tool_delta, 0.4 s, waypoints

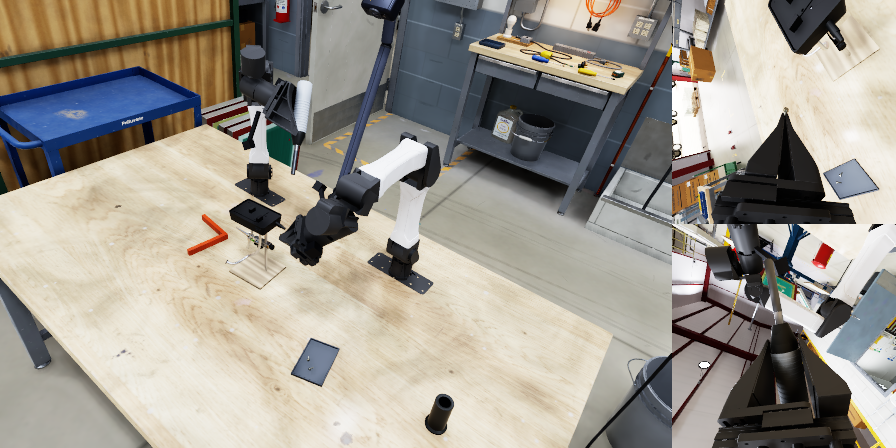R -49 490 998, 80 15 -58, 40 59 70, 36. L -63 678 842, -75 65 15, 66 74 12, 1. Camera 921, 5 60 80, 100 -9 0

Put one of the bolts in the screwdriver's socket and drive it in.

R500500500500500500490 L563463454521518473499
